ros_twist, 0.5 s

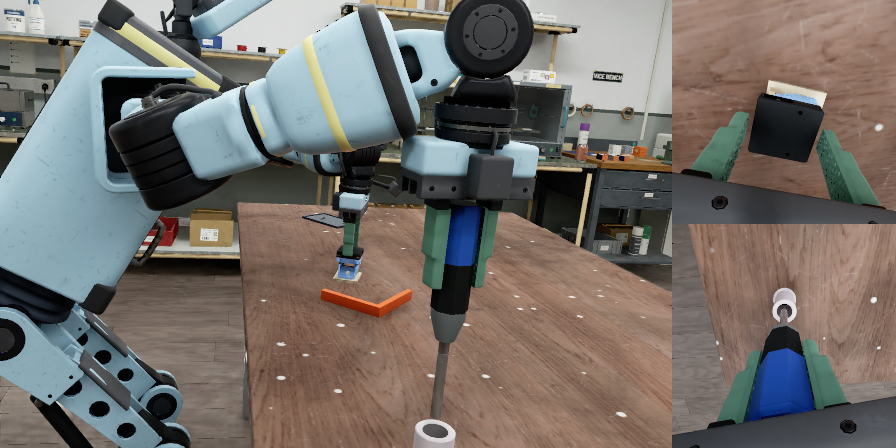R 299 -743 257, 0 0 -100, 100 -1 0, 33. L 491 -23 71, 0 1 -100, -51 -86 0, 61. Base. Camera 6 -1199 422, 35 91 -23, 94 -34 7

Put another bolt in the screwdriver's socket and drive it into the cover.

right_twist: {linear: {x: 0.024, y: 0.098, z: 0.001}, angular: {x: 0.00, y: 0.00, z: 0.30}}
right_gripper: {position: 0.001}
left_twist: {linear: {x: -0.001, y: 0.002, z: 0.008}, angular: {x: -0.01, y: 0.00, z: 0.00}}
left_gripper: {position: 0.065}
cmd_vel: {linear: {x: 0.000, y: 0.000}, angular: {z: 0.000}}
